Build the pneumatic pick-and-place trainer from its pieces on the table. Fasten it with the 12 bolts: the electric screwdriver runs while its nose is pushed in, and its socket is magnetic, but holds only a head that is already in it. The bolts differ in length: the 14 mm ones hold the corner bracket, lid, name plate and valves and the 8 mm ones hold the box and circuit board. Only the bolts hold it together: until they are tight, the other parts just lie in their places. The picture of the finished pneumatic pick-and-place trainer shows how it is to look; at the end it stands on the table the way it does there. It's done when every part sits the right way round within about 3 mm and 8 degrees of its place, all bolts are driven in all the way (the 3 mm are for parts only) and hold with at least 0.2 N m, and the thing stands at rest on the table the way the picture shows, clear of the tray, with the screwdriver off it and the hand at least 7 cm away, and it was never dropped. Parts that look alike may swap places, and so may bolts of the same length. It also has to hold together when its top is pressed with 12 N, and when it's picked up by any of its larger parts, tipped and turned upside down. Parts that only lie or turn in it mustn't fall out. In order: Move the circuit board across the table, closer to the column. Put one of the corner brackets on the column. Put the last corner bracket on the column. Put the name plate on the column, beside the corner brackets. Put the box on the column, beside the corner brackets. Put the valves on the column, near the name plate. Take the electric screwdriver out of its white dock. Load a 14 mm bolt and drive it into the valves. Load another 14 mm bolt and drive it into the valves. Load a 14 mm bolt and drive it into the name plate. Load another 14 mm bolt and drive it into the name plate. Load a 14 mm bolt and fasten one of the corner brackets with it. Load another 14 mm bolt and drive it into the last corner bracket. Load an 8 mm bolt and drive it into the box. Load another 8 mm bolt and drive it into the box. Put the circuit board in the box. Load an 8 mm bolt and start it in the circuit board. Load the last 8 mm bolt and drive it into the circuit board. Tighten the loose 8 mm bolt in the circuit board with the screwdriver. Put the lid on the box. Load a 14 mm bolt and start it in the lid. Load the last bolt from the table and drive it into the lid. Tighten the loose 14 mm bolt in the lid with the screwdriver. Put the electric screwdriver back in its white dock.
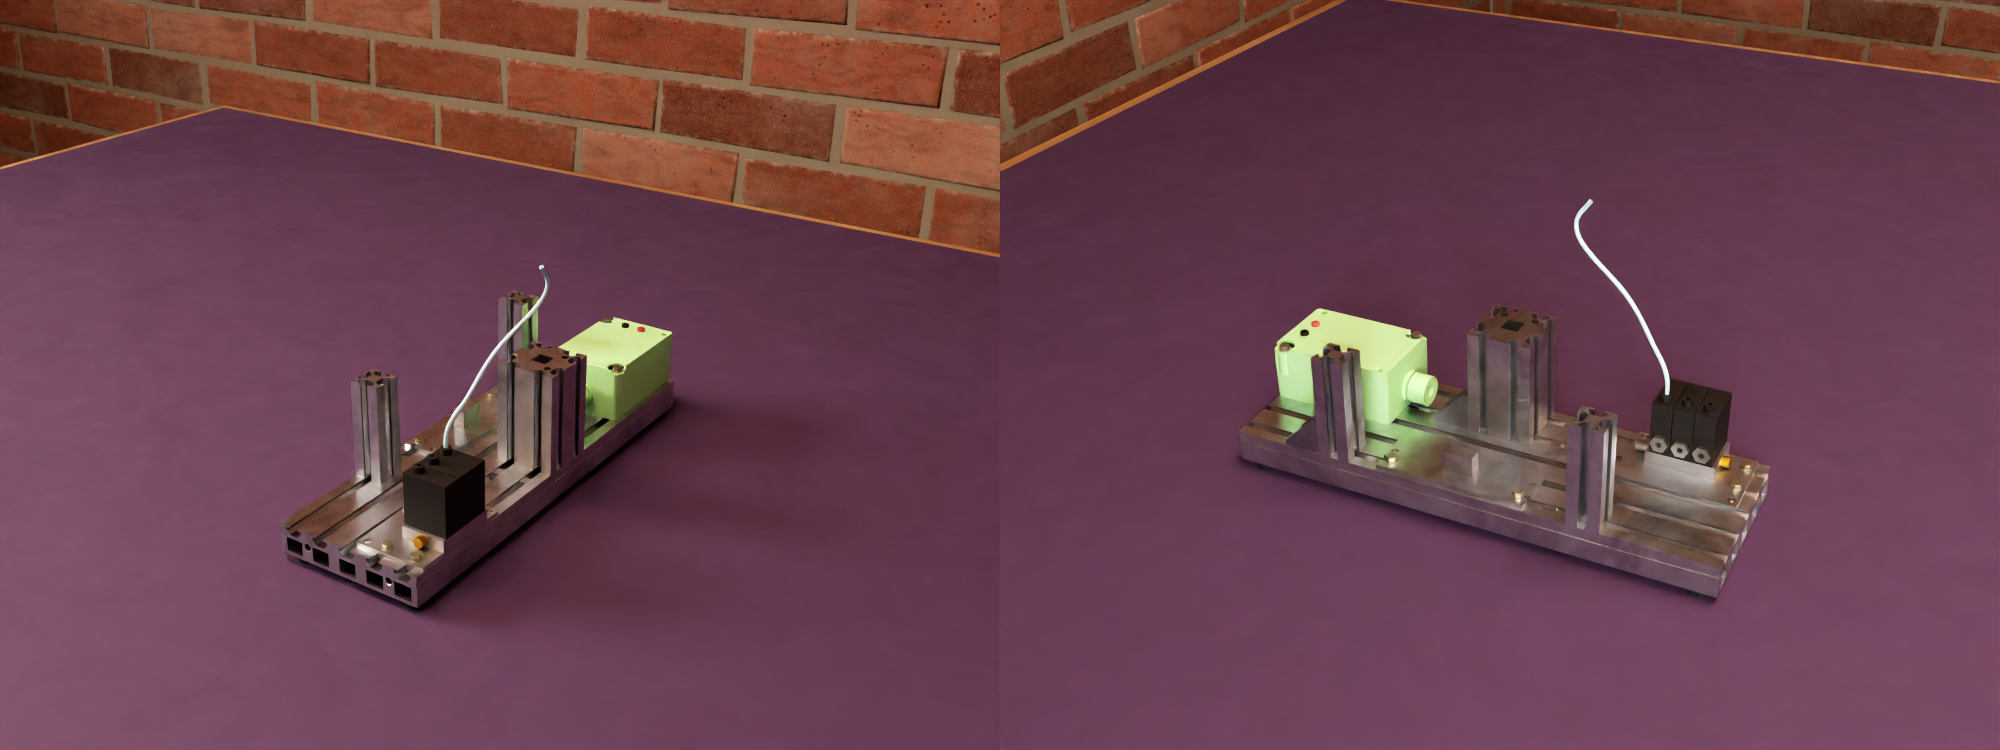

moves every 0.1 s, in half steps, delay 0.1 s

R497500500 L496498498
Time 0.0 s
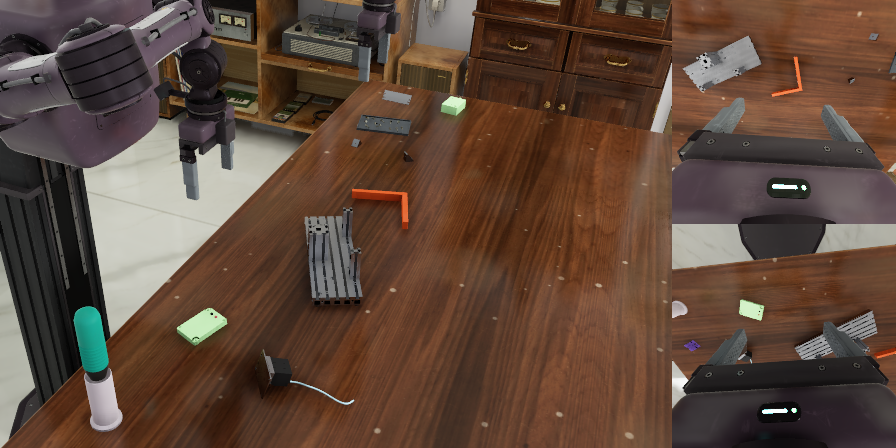C532 R446656528500600498537502593110e427577458 L521632608500600501538499592110e453553643

hold
L497498500
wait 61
R496494498 L496494498
R496480498e499484498 L496480498e505484496
R499466498e500466500 L496464498e505466496
R497454500e503454500 L497452500e505452496
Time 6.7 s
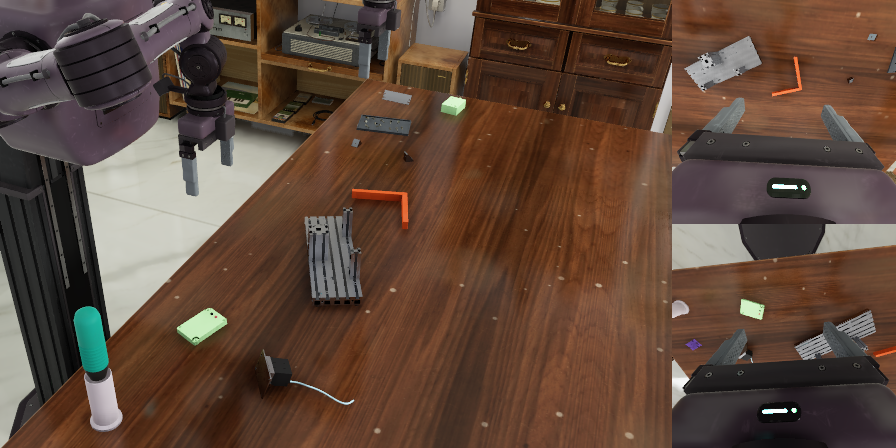C532 R446653528500600499537501593110e427576458 L521629608500600501538499592110e453552642

R496446498e503448500 L497446500e506444495
R496440498e502442499 L496440498e507440496
R499442498e504442499 L496442498e510438499
R499450498e507446499 L499448498e511442501
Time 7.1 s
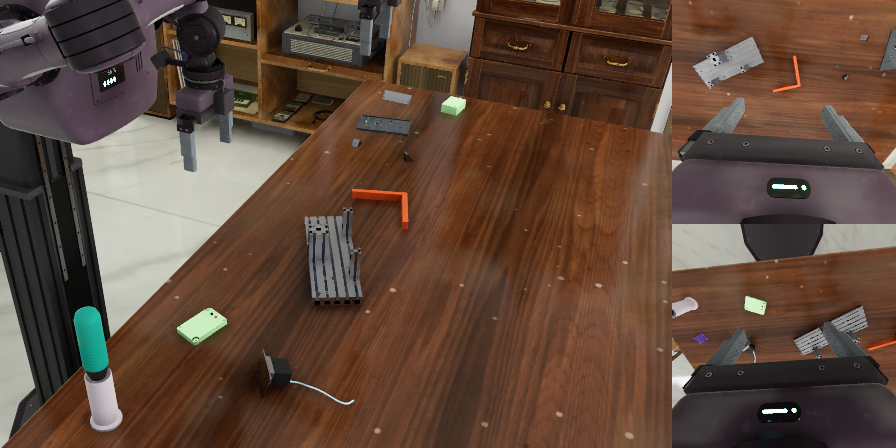C532 R446641528500600498537502593110e426564458 L521616608500600501538499592110e452541642

R496460498e509456498 L499458498e513450502
R496474498e509472498 L496474498e512462505
R497490500 L496490498
hold
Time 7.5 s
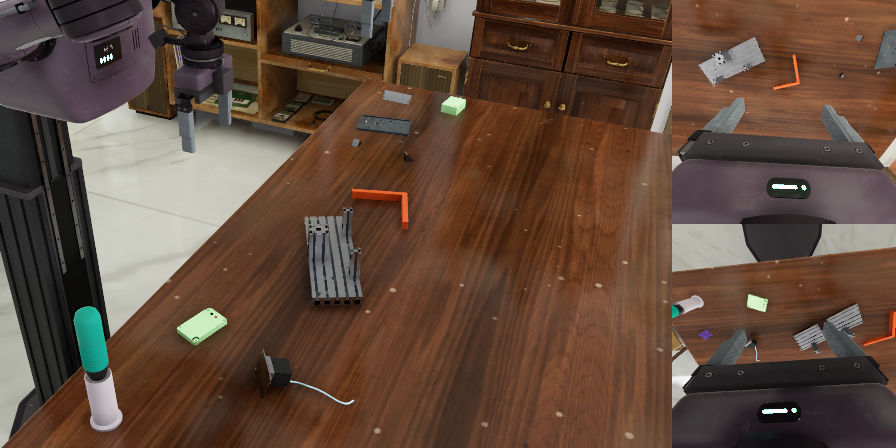C532 R446633528500600498537502593110e426555458 L521609608500600501538499592110e453531642

hold
hold
hold
hold
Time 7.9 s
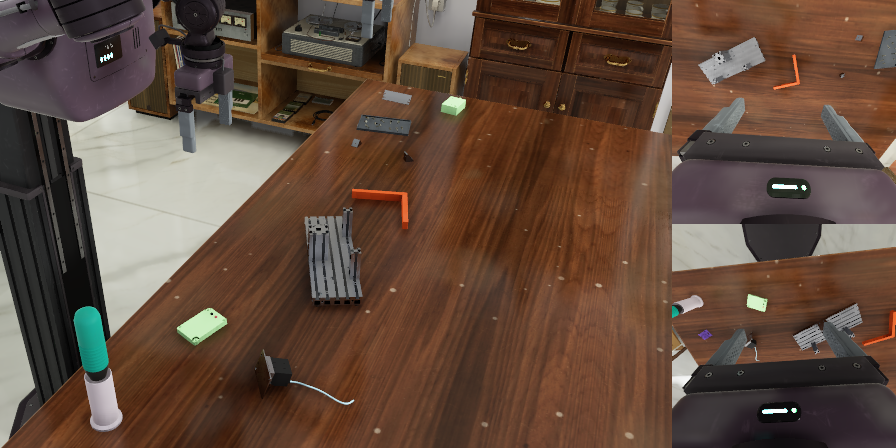C532 R446634528500600498537502593110e427555458 L521609608500600501538499592110e453531642

hold
L497498500
L497498503
L497498508
L499496517499502498500
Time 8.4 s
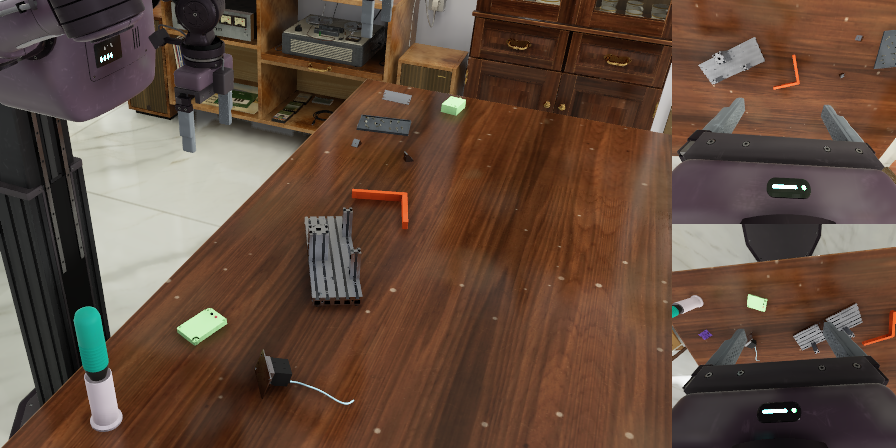C532 R446634528500600498537502593110e427555458 L521609608500600501538499592110e453531642

L499496527499504496500
L497498537499504496500
L495500546497504497500
L496502554496506495500e482506528
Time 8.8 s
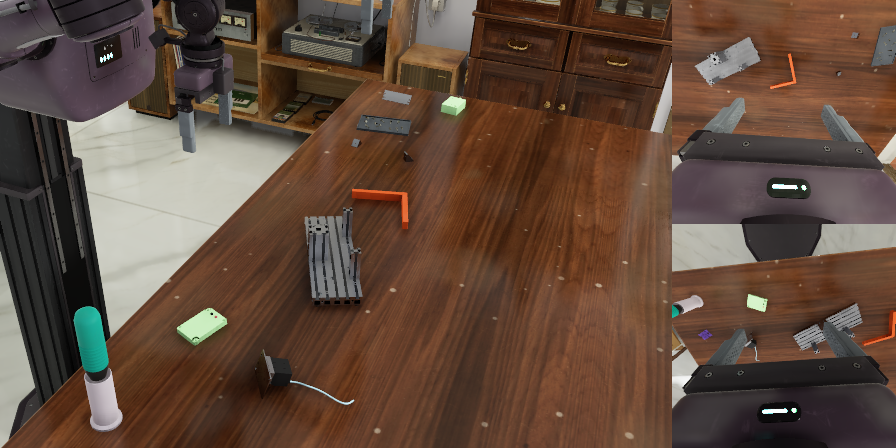C532 R446634528500600499537501593110e427555458 L521609614502600500540499592110e450532646

L494506558496508495500
L490512562496510495500
L487520564493514495500
L484528564493516495500
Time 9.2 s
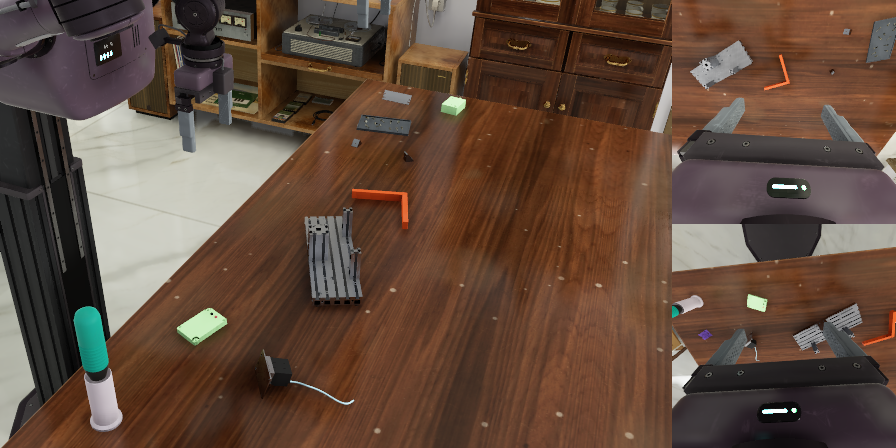C532 R446634529500600499537501593110e427555458 L521611627505600496546501589110e445535654

L478536561492518497500
L476544552492520497500
L474554541492524497500
L472564529489528496500e483552536
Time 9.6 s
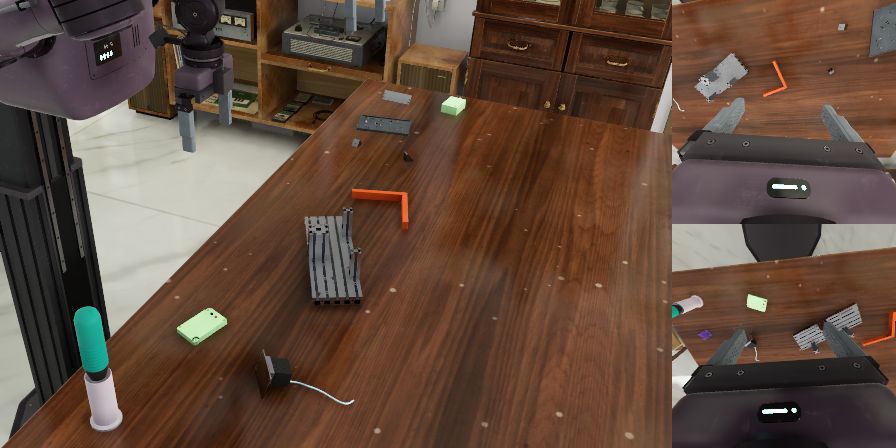C532 R446634529500600499537501593110e427555458 L517619641507599488558506581110e438543665

L472574516487532498500e489562536
L473580499488538495500e496566532
L473582481488542495500e501570526
L476584463486546493500e510574518
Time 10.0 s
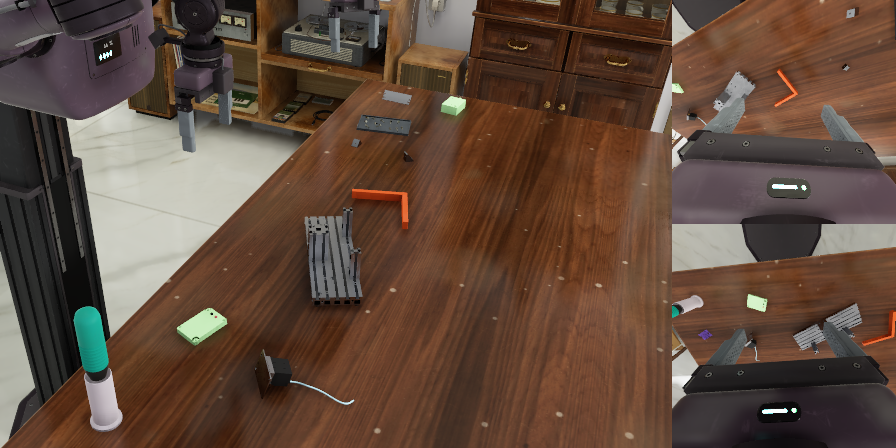C532 R446633529500600499537501593110e427555458 L512636645505597477577511563110e434556673

L477582446486550493500e519576513
R497498497 L480576430487556490500e526574506
L482574418487560488500e534572497
L484566408488562486500
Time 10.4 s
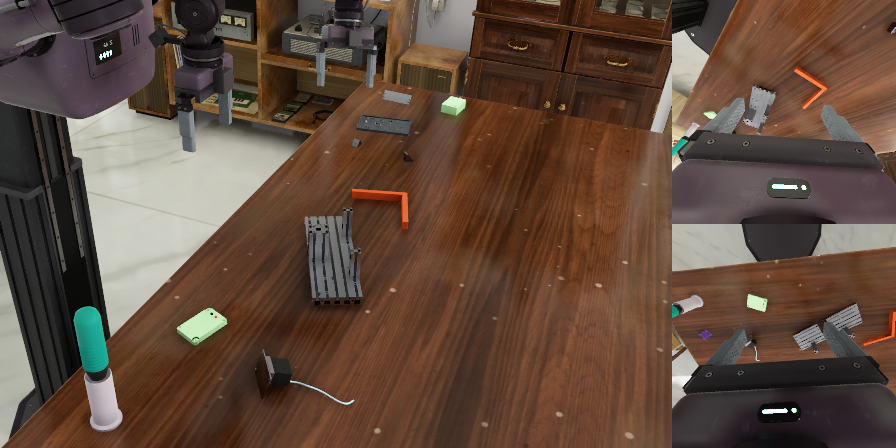C532 R446633528500600498537501593110e427554458 L507654634499594466595511528110e437572676

L483556404490566485500
L484546401490568482500e550552475
Re501502502 L483538404492568481500e553540470
L484532408496570480500
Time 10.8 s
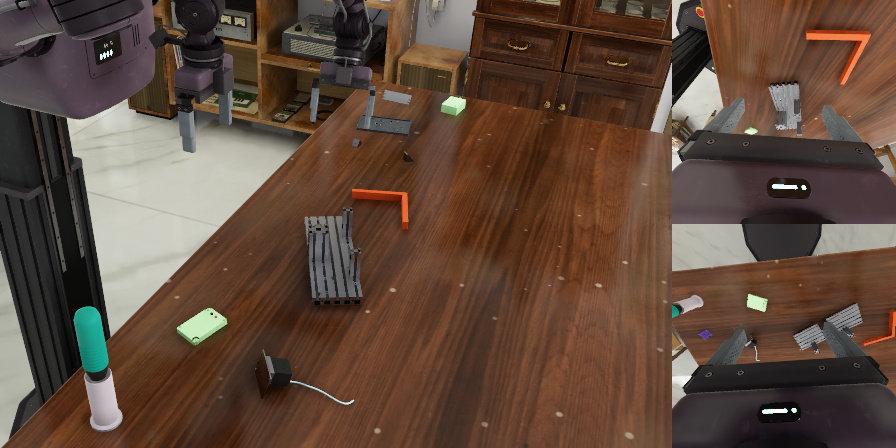C532 R446633528500600498537502593110e427554458 L504668612491591461597500477110e447584672

L485522402496582474500e566520457
L489514417498574476500e562502455
L491514434502566477500e556496457
L493510446505566478500e553492457
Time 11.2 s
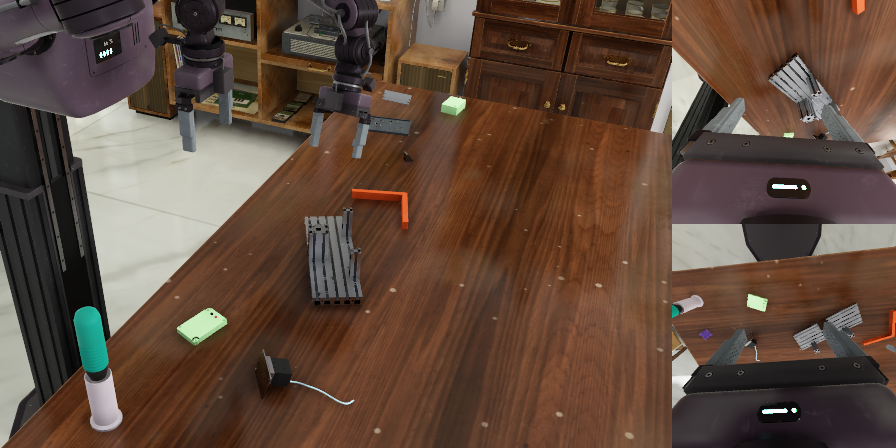C532 R446633528500600498537501593110e427554458 L502674594485592465570485430110e459588664

L496504459506562479500e546486458
L498500467507558478500e540478458
Re503498500 L502500475509556479500e537472457
L505500485510552481500e534472460
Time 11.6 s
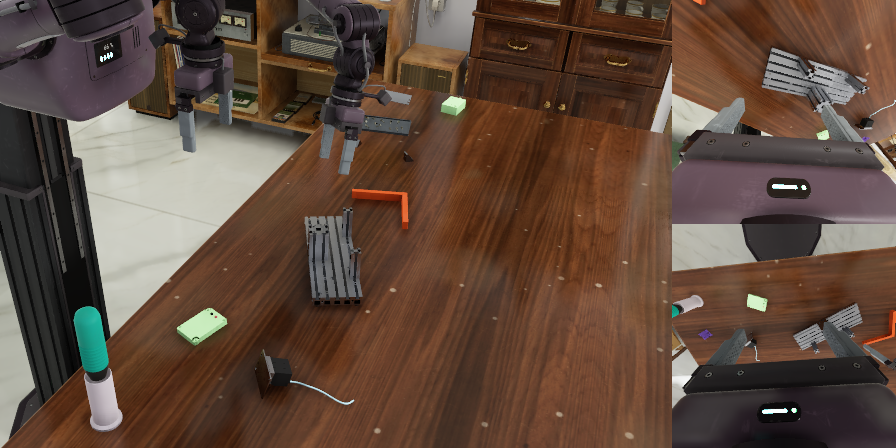C532 R446633528500600498537502593110e427554458 L501675584486596476526480405110e468585656

Re499506498 L511494491511546482500e527474464
L512492495511542485500e524470466
L511494501511536488500e518474472
L513488502511530488500
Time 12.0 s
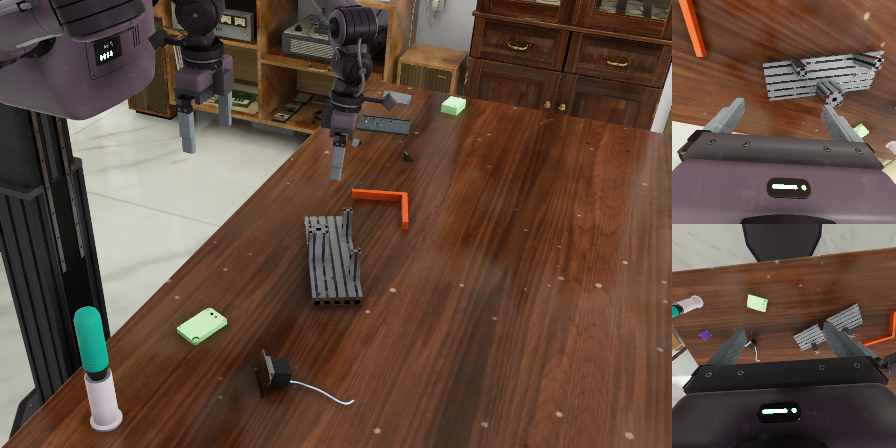C532 R446634528500600498537502593110e427555458 L504675581492599488487488402110e474579648

L510490505509526489500e513476478
L508492506508522493500
L507496505506516495500
L503498503505510496500e507490486
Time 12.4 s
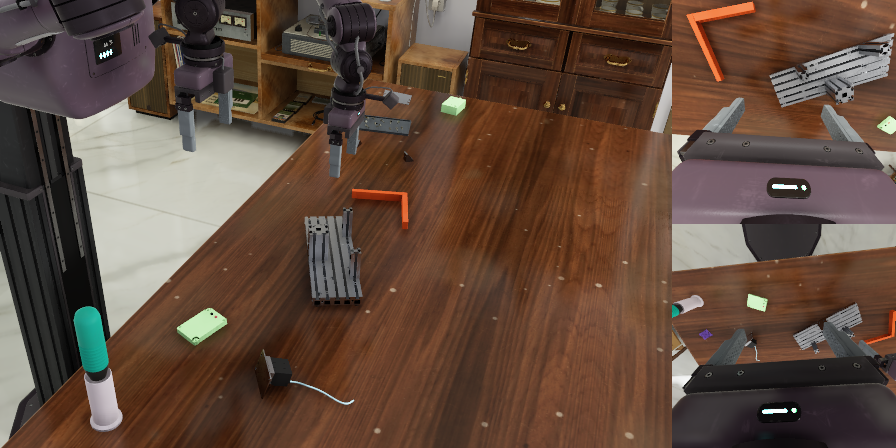C532 R446633528500600498537501593110e427554458 L507673583498600496466496406110e477574644

hold
L499496498
L497498500502500499500
hold
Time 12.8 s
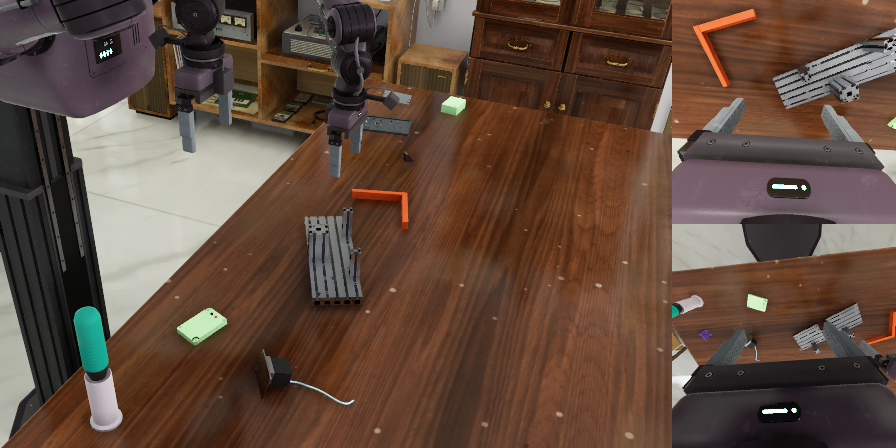C532 R446634528500600498537502593110e427554458 L508673583500600498462498407110e477572643

hold
hold
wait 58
R496500495500504500460
R498504489500512500460e486492493
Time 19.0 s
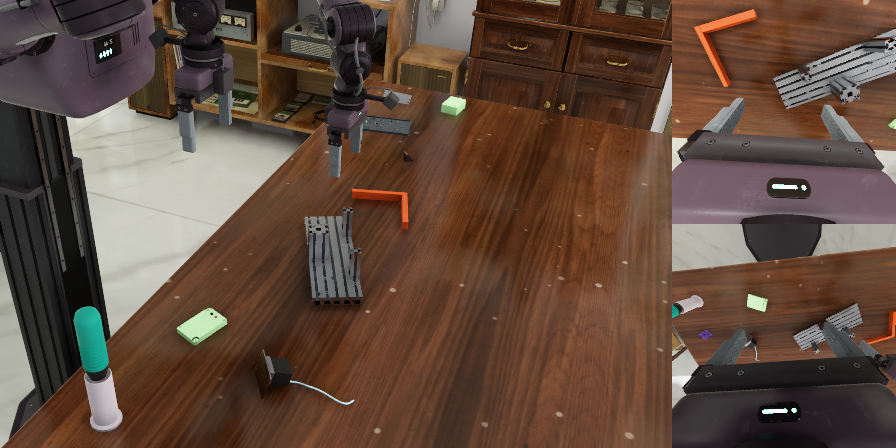C532 R446634528500600498537502593110e427554458 L508673583500600499462499408110e477572643

R498512476500526500460e474478488
R496520461500546500500e463470479
R494526450502560499500e458466475
R496532440502566499460e460478471
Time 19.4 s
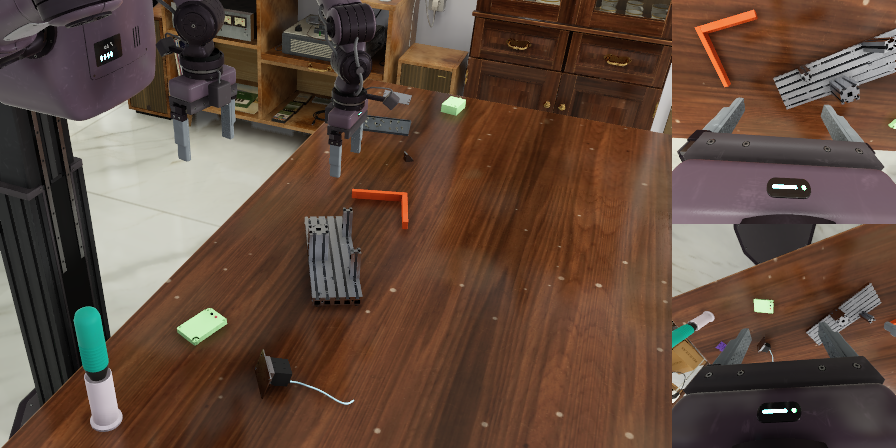C532 R446637522499600498561502579089e422550456 L508673583500600499462499408110e477573643

R499532438500570500469e461488473
R499532438500572500500
R499532438499572498500e470522462
R498536436499570498500
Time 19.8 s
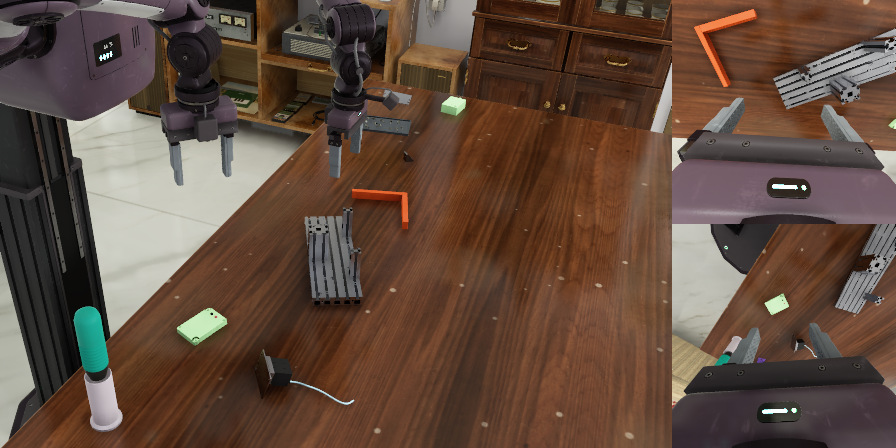C532 R447645508499600499593501536064e413548449 L508673583500600499462499408110e477573643

R498536439500570500500
R498534439500570500500
R498532439499570498500
R496532440499572498500e469526474
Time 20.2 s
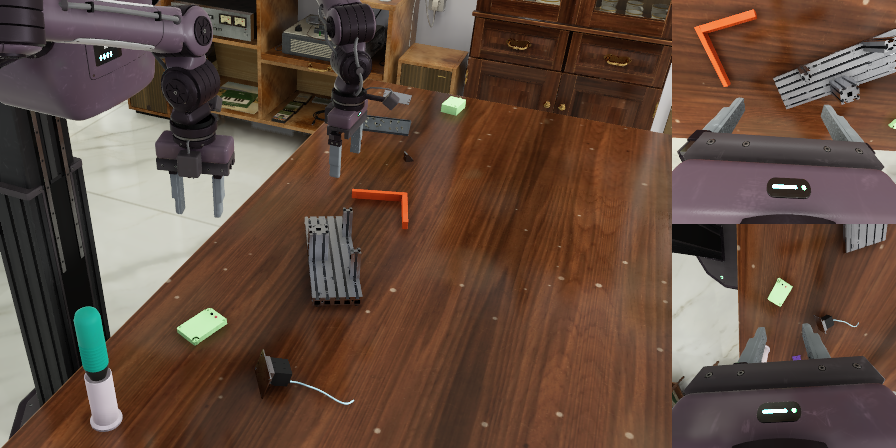C532 R447653494499600500598501483051e406555440 L508673583500600499462499408110e477573643

R497534442500572500500
R499534440500570500500
R498534439499570498500
R496534437499570498500
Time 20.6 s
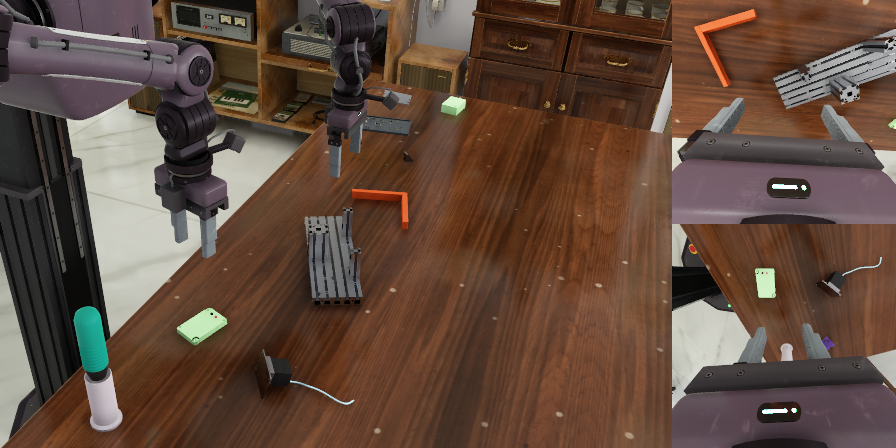C532 R447661481499600500575501433051e399562434 L508673583500600499462499408110e477573643

R496532437500570500500
R498532439500572500500
R499534440499572498500
R499534440499570498500
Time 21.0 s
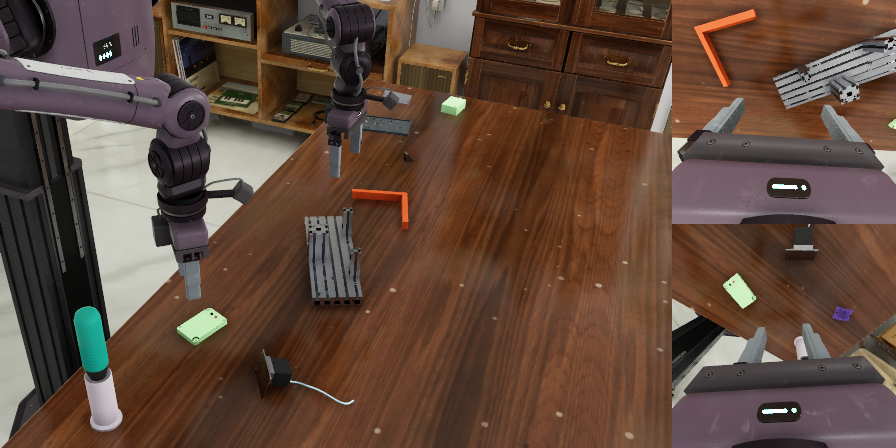C532 R446668467499600501528501404051e391568429 L507673583500600499462499408110e477573643

R499534440498570501500
R497534442500570500500
R497532442499570498500
R497532442499570498500
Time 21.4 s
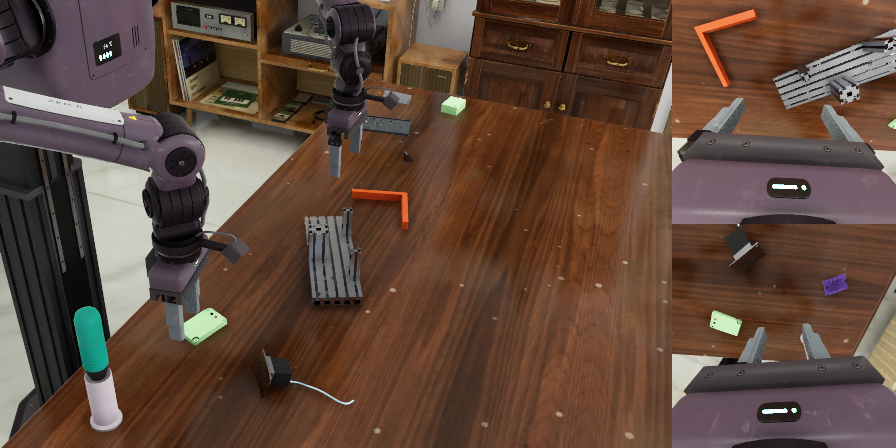C532 R446676453500600501474501403051e385574427 L508673583500600499462499408110e477573643

R497532442500570500500e496514498
R496532440500570500500
R495534439499572498500
R498534439499572498500
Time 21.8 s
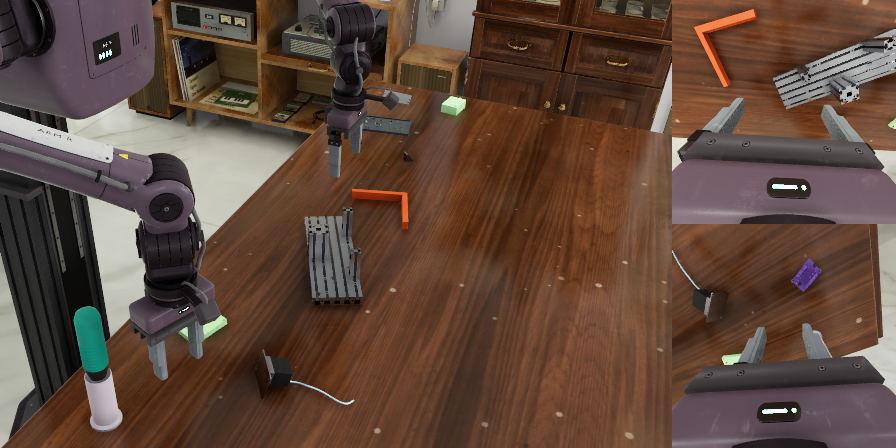C532 R445684439500600501427501431051e382578427 L507673583500600499462499408110e477572643

R499536440500570500500
R502538443500568500500
R500542450500560500500
R498548464499544498500e525518505
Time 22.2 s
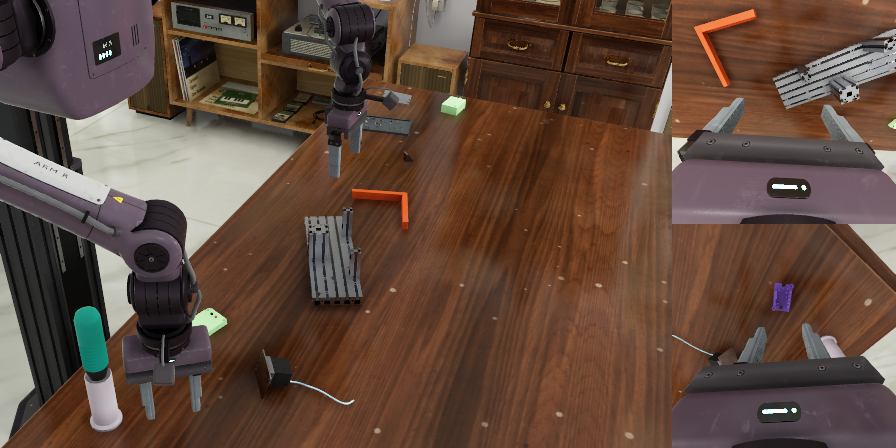C532 R445693426500600501402501478051e382583426 L507673583500600499462499408110e477572643

R499546480497526500500 L498498501
R501536492
R500520500500502500500
R500506503
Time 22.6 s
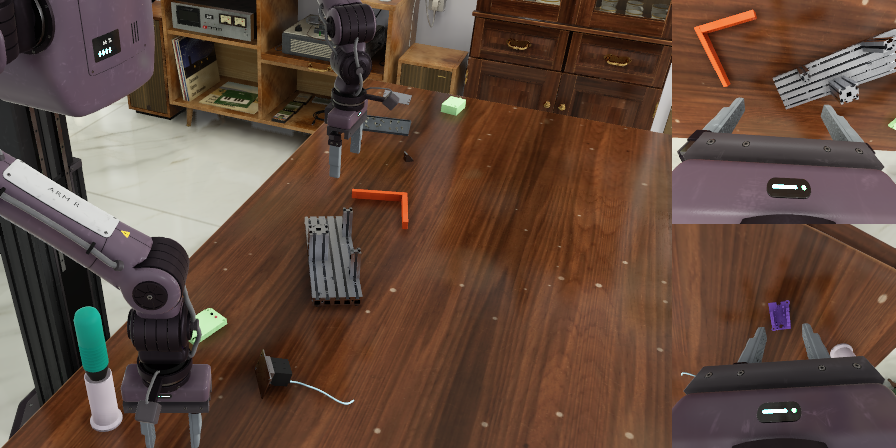C532 R446702422500600500400500495051e387586428 L508673583500600499462499408110e477572643

hold
hold
hold
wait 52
R500504500
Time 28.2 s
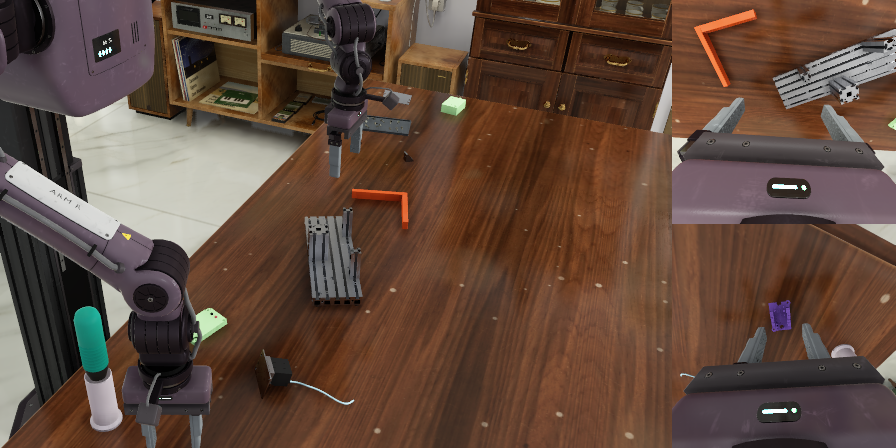C532 R446703422500600500400500495051e387587428 L508673583500600499462499408110e477572643

R500512500
R503524500499500498500
R504538499
R503538500
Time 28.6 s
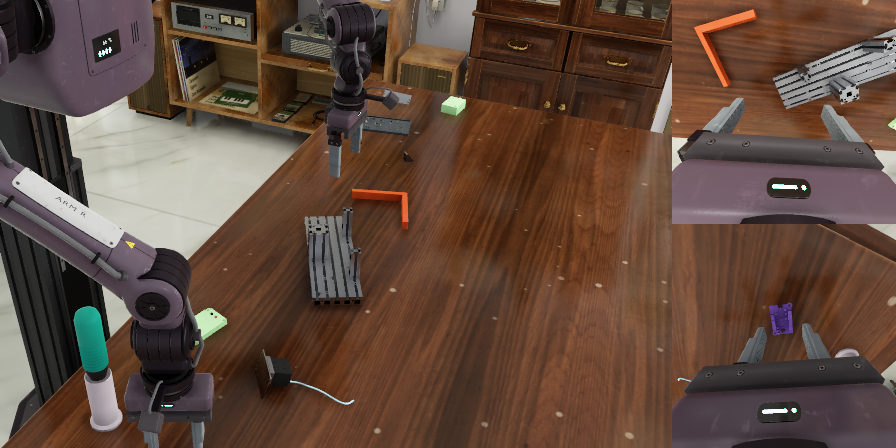C532 R446707422501600500400501495051e389589428 L507673583500600499462499408110e477572643

R502530499499498498500
R502522499
R500518500
R500514503
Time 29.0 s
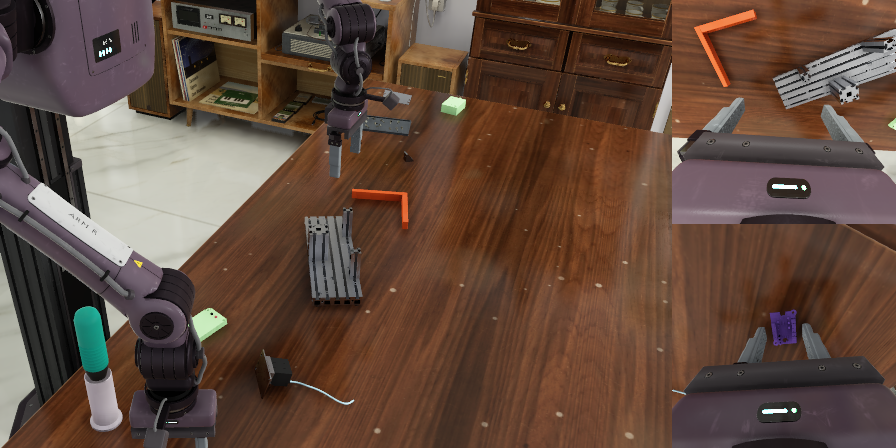C532 R447714421501600499400501495051e392593430 L508673583500600499462499408110e477572643

R500508503
R498504501
hold
hold
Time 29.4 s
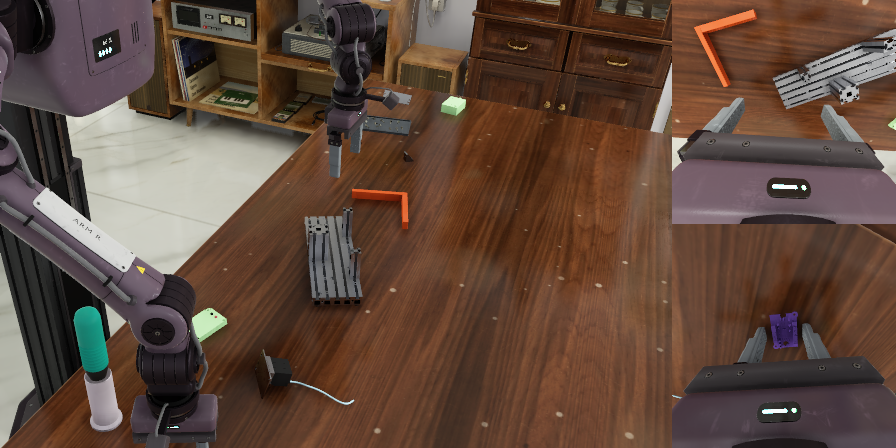C532 R447716421501600499400501494051e393594430 L508673583500600499462499408110e477572643

R498498501500500500460
R498498501500500500460
R498498501500500500460
hold
R498498501500500500463
hold
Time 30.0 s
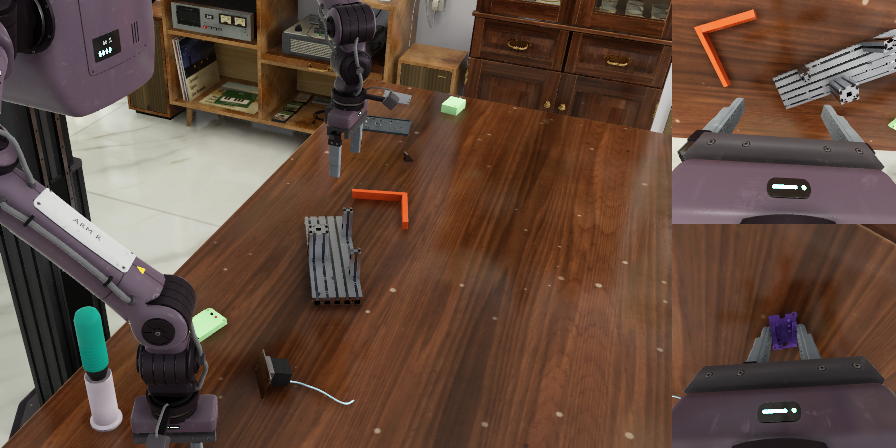C532 R447716421501600499400501494035e393594430 L508673583500600499462499408110e477572643

hold
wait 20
R496488501
R497476503
R500462506500496500500
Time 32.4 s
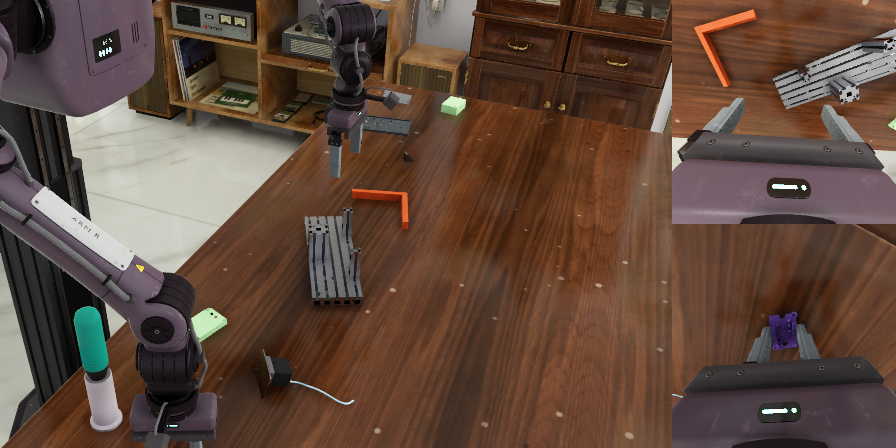C532 R447714421501600499400501494035e393594430 L508673583500600499462499408110e477572643

R502450511500490500500
R500454531500474500500
R503468558500454500500
R504482575500440500500e520482504
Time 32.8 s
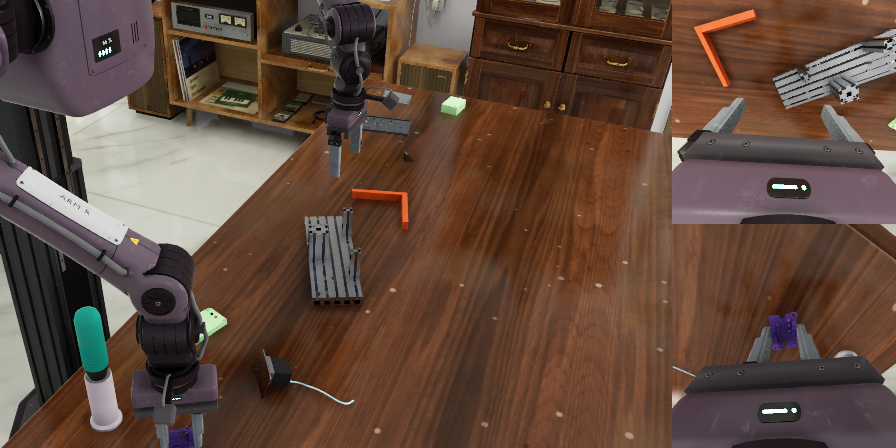C532 R448705426502600500402502479035e389589428 L507673583500600499462499408110e477572643

R508490586500434500500 Le502502496
R507496589500432500500
R505498588501430502500
R509494587500430500500
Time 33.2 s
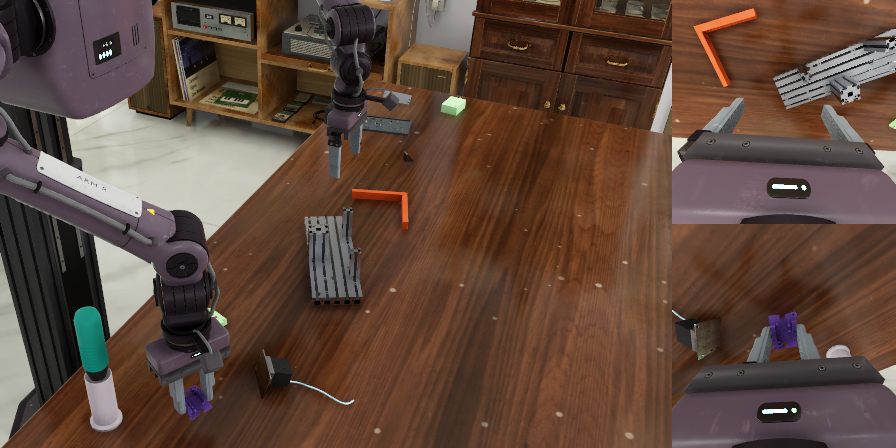C532 R450704445501600500425501434035e392587429 L508673583500600499462499408110e477572643

R507498589500432500500
R509496587500432500500
R510496589500432500500
R509498587500432500500
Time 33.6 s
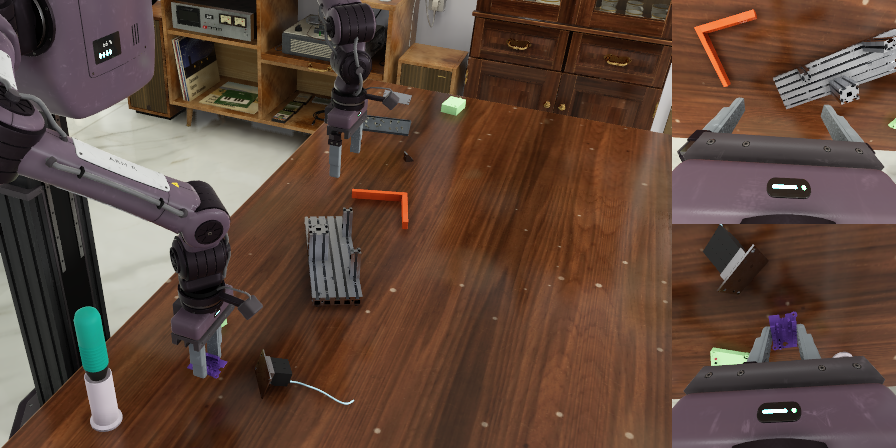C532 R452703464500600501469501405035e402587432 L508673583500600499462499408110e477572643

R506498587500432500500
R505496588502432499500
R506494587502432499500
R509496587500432500500e566494552
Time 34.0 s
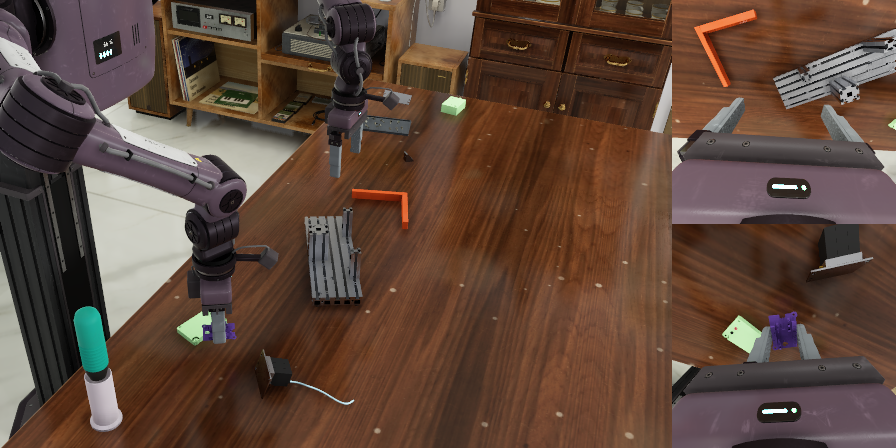C532 R454703484500600501522501402035e413587439 L508673583500600499462499408110e477572643

R512496587500432500500
R510496586500432500500
R508496586500432500500
R508494586502432499500
